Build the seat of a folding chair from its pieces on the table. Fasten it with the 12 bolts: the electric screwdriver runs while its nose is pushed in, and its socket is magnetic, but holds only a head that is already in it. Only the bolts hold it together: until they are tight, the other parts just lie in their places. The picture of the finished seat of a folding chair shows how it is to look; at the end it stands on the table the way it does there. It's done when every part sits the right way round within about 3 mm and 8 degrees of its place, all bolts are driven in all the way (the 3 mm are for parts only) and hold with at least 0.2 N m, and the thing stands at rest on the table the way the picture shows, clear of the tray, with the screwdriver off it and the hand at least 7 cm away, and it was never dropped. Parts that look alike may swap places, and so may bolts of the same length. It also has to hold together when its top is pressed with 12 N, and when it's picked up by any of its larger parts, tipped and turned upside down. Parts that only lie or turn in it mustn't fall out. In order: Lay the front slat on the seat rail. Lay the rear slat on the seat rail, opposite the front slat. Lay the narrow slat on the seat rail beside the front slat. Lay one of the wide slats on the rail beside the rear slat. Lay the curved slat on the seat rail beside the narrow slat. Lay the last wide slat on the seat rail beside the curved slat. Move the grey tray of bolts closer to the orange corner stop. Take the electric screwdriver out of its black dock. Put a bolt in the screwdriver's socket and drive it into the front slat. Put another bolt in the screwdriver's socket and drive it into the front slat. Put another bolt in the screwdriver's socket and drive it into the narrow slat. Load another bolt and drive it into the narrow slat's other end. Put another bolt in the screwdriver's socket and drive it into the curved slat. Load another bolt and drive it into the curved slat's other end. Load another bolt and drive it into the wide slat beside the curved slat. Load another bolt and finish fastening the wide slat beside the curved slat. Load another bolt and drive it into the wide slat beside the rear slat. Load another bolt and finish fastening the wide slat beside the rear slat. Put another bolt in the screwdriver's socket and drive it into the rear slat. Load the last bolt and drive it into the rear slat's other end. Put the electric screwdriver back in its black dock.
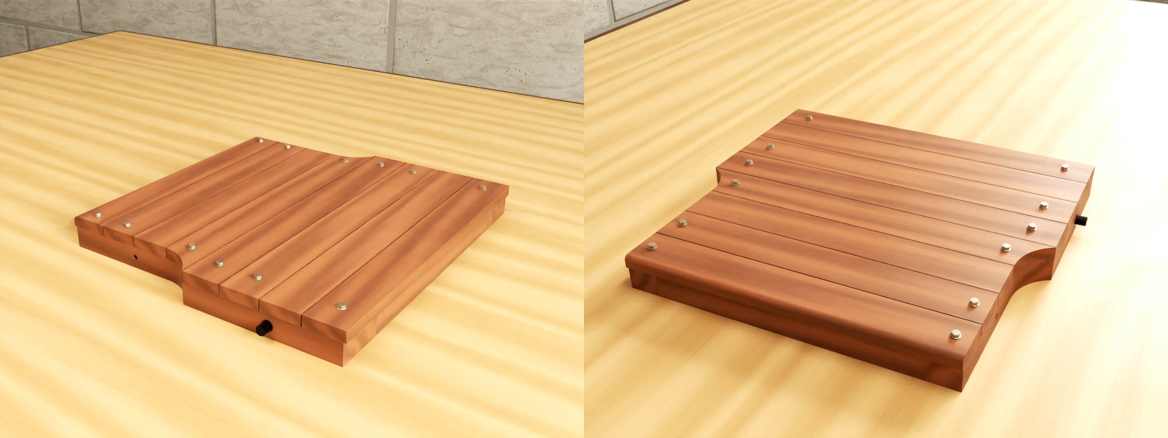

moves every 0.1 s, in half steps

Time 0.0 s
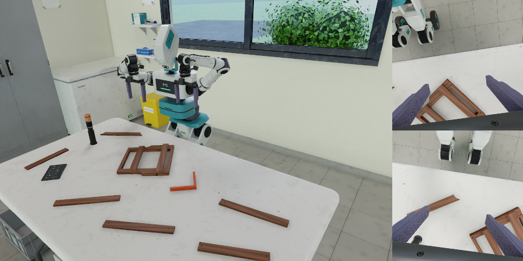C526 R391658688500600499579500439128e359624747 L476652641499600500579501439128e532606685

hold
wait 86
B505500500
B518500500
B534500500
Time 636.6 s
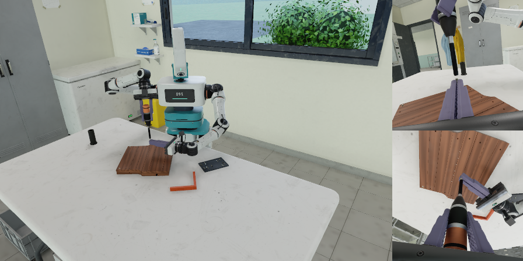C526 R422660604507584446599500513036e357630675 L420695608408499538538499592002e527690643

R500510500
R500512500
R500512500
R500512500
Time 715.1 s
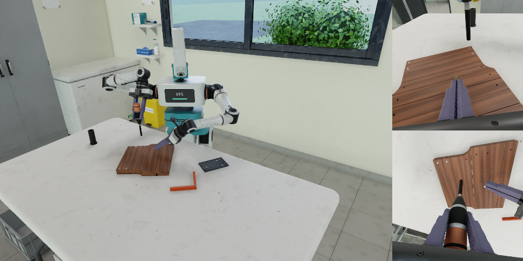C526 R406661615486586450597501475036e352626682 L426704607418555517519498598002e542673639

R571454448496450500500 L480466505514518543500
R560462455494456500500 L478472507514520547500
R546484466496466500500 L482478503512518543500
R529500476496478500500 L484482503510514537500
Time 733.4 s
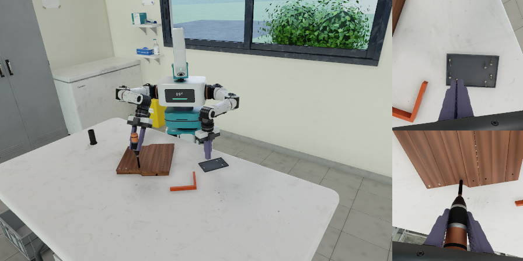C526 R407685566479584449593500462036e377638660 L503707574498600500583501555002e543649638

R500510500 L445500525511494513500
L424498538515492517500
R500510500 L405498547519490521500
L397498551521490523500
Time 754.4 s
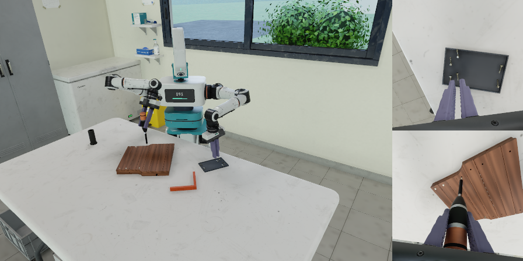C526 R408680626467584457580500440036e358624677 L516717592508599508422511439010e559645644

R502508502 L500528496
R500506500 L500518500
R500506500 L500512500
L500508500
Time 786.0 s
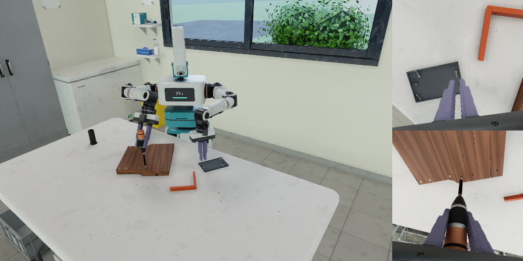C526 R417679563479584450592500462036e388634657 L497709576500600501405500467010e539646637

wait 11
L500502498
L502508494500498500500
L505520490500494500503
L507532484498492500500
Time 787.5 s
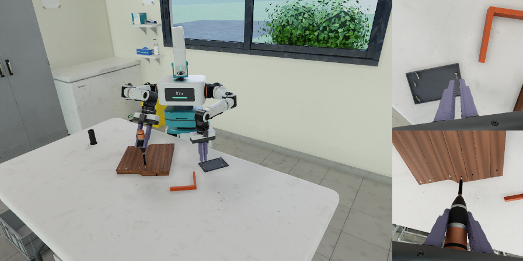C526 R417679563479584450592500462036e388634657 L498711574500600501406500465010e539648637

L507540482498492500500
L507538486500494500500
L505530490500496500500
L502520496
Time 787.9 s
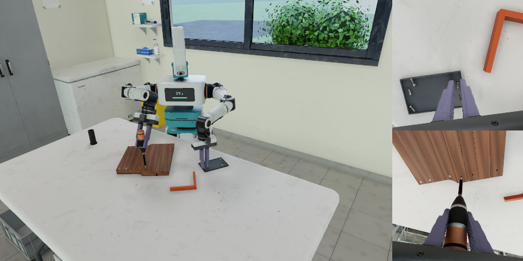C526 R417679563479584450592500462036e388634657 L499719571500600501408500461013e536652636

L500514500
L500508500
L500506500
hold
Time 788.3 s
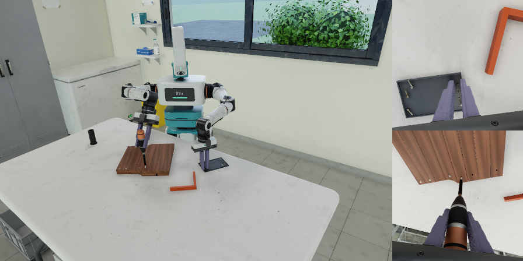C526 R417679563479584450592500462036e388634657 L499721571500600501408500461013e537653636

L502500500500500500495
hold
L500500500500500500495
hold
L500500500500500500497
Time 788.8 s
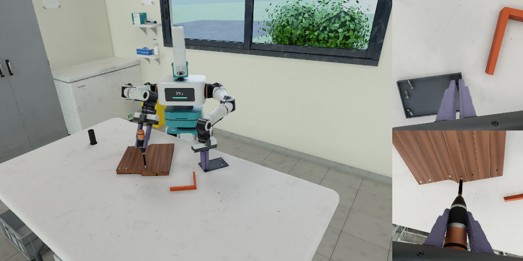C526 R417679563479584450592500462036e388634657 L499721571500600501408500461007e537653636

hold
hold
L500500500500500500507
hold
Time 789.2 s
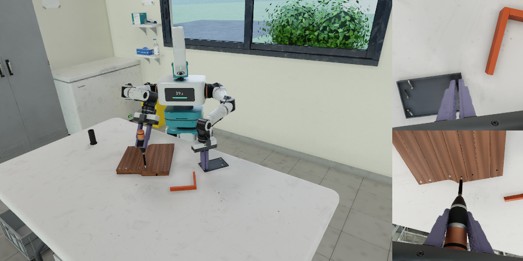C526 R417679563479584450592500462036e388634657 L499721571500600501408500461006e537653636

hold
L500500500500498500500
L502500500500490500500
L504500502500482500500
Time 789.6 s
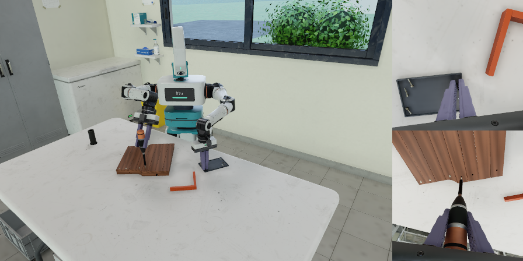C526 R417679563479584450592500462036e388634657 L499721571499600501410500456007e537653636

L510500503500472500500
L512500503500464500500
L512500505500460500500
L510500505500458498500
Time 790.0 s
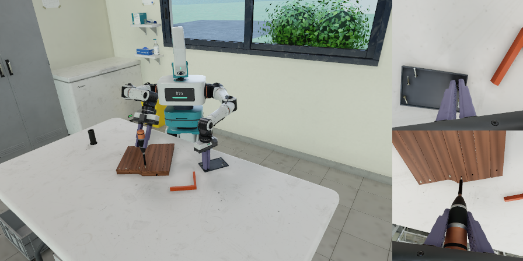C526 R417679563479584450592500462036e388634657 L501721572499600501425500434007e539653637

L512500503500458500500
L514500503500460500500
L512500503500460500500
L510500505500458500500
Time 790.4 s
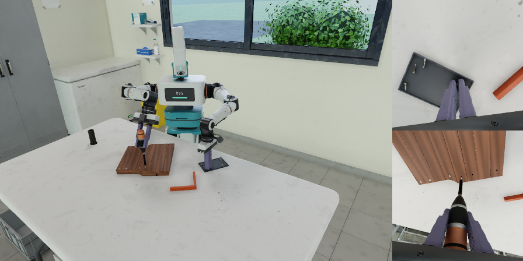C526 R417679563479584450592500462036e388634657 L504721573499600501449500414007e542652637

L512500505500458500500
L514500505500460500500
L512500503500460500500
L508500502500464500500e506492502
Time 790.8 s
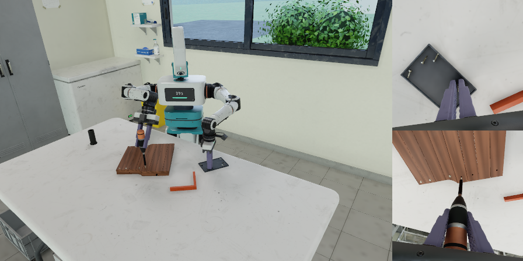C526 R417679563479584450592500462036e388634657 L506721573499600500478500402007e545652638

Re504494502 L506500502500472500500
L504500502500482500515
L504500500500492500506
hold
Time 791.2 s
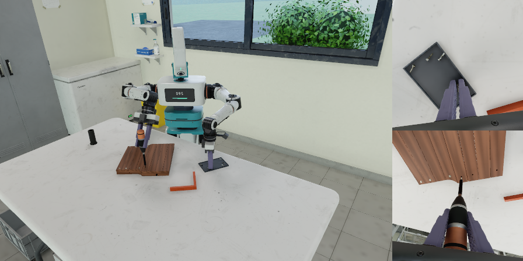C526 R417679563479584450592500462036e388633657 L507721573499600500490500401007e545651638

hold
hold
hold
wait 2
L498498500
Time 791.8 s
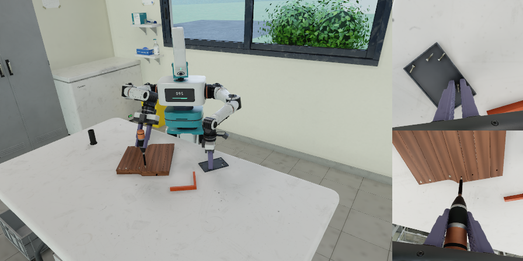C526 R417679563479584449592500462036e388633657 L507721574500600500489500401012e545651638

L498490500
L498476500500500500503
L494452502
L486442503
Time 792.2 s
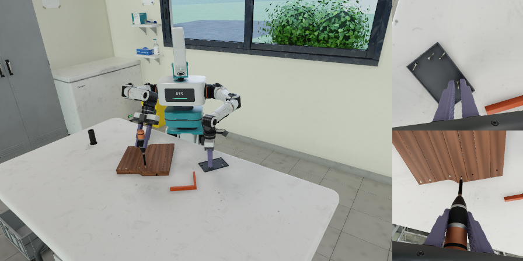C526 R417679563479584450592500462036e388633657 L507716574500600500489500401016e545649638

L474454505502500500494
L468474506
L478488503
hold
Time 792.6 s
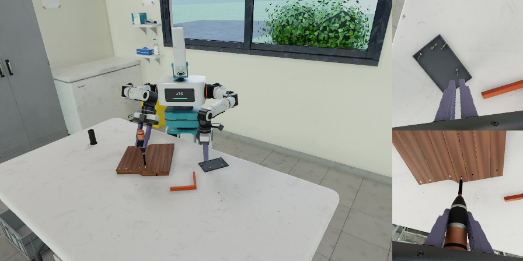C526 R417679563479584450592500462036e388633657 L501709574500600501489501401010e541646638

hold
hold
hold
hold
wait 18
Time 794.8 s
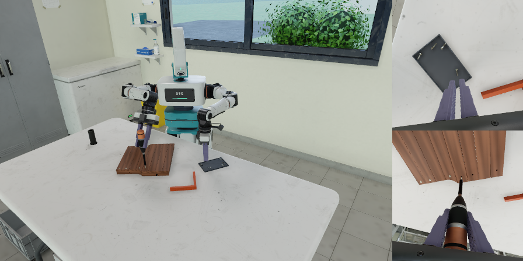C526 R417679563479584450592500462036e388633657 L501709574499600501489501401010e540646638

hold
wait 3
L504514502500502500500
R500500500 L508534500500504500500
R500504500 L510546499500506500500
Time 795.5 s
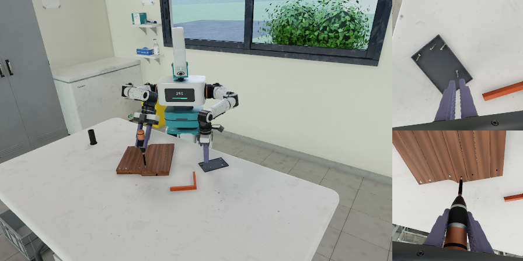C526 R417679563479584449592500462036e388633657 L502712574500600501488501401010e541647638

R500508500 L510546499500506500500
R500508502 L508538500
R500508502 L504526500
R500508502 L500516500
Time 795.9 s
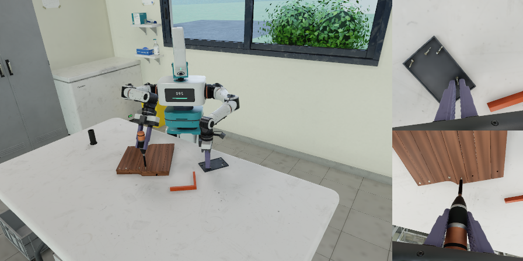C526 R417682563479584449592500462036e387634657 L503721574500600501485501401010e543651638

R500506502 L500512500
hold
hold
hold
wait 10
